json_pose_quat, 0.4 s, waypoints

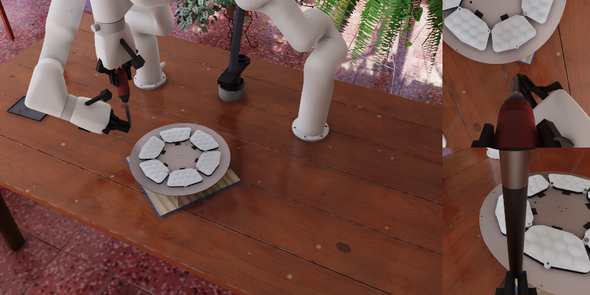R 433 -175 119, -44 75 -49, 86 50 0, 2. L 419 -153 307, 1 -1 -100, 96 -27 1, 36. Camera 1195 552 1015, -64 -32 -70, -44 90 0
{"right": {"position": [0.433, -0.175, 0.119], "rotation": [0.438, -0.431, -0.748, -0.251], "gripper": 0.002}, "left": {"position": [0.419, -0.153, 0.307], "rotation": [0.005, 0.796, 0.605, 0.001], "gripper": 0.036}}

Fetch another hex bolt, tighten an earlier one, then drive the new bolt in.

{"right": {"rotation": [0.436, -0.432, -0.749, -0.249], "gripper": 0.017}, "left": {"position": [0.419, -0.153, 0.308], "rotation": [0.005, 0.799, 0.602, 0.000], "gripper": 0.000}}
